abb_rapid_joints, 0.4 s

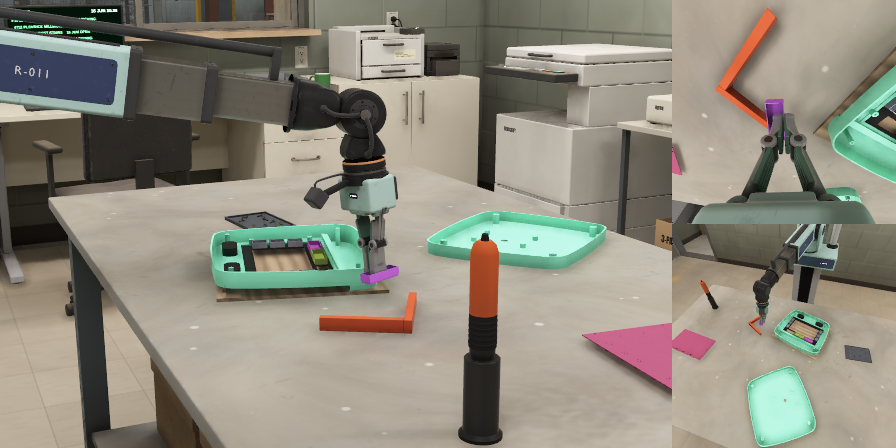R joints 13 80 88 88 -4 -75 -27, 678 -158 73, 8 -6 -99, -25 96 -8, 0. Torso joints 675. Base. Camera 60 -1424 473, 39 89 -23, 91 -40 -1
MoveAbsJ [12.9,80.4,88.3,88.2,-3.6,-75.1,-27.1], vmax, fine, tool0;
g_MoveTo 0.1;
Set_torso [675.0];
Set_base [0.0,0.0,0.0];

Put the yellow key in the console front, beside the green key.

MoveAbsJ [4.0,80.4,73.8,73.8,-4.7,-74.2,-47.3], vmax, fine, tool0;
g_MoveTo 0.0;
